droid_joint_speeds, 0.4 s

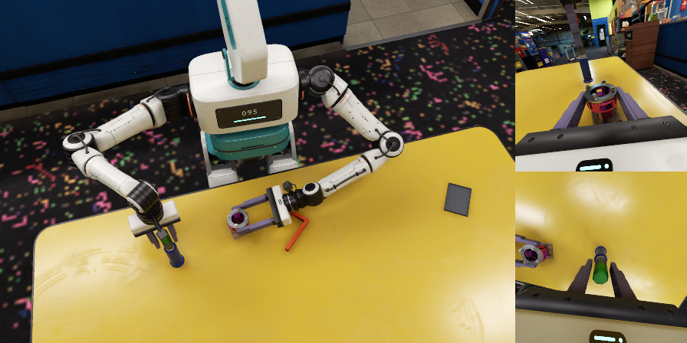R joints 108 58 -93 101 -78 101 -150, 450 -308 170, 0 0 -100, 22 -98 0, 43. L joints 52 43 -84 114 124 -16 110, 367 -88 62, 7 -97 -22, -100 -7 -1, 72. Torso joints 252. Base. Camera 1045 -69 1379, -54 5 -84, 16 99 -5

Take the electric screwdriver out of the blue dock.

[-0.08, 0.02, -0.03, 0.05, -0.06, -0.09, 0.01, 0.67, 0.00, 0.00, 0.00, 0.00, 0.00, 0.00, 0.00, 0.49, 0.000, 0.000, 0.000, 0.000]
